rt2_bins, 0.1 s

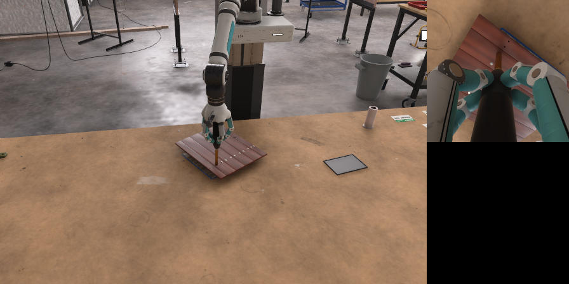R 696 -242 168, 0 2 -100, -97 -23 0, 26, tips 0 -22 144, 19 -7 144, 12 16 144, -12 18 144, -22 -7 144. Base. Camera 1743 -397 864, -82 11 -56, 14 99 0

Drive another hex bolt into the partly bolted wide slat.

0 128 128 128 128 128 128 237 128 128 128 128 128 128 128 128 128 128 128 128 128 128 128 128 128 128
